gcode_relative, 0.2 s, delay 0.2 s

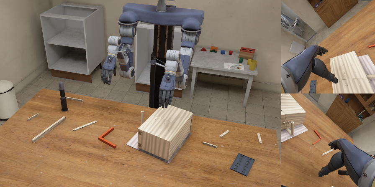R 361 -229 282, 0 0 -100, 100 0 0, 96, tips 15 -12 123, 21 106 124, 4 99 125, -12 103 122, -28 104 103. L 591 157 343, 0 0 -100, -100 0 0, 96, tips 15 12 123, 21 -106 124, 4 -106 125, -13 -107 122, -28 -104 102. Base. Camera 1923 396 1230, -81 -22 -53, -28 96 2

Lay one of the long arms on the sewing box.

T1 G91 G1 X0.0 Y0.0 Z0.0 A0.0 B0.0 C0.0 S71.5
T1 M100 (middle) 0.3 -0.7 -9.0
T1 M100 (ring) 0.8 -3.8 -22.6
T1 M100 (little) 0.4 -9.7 -33.8
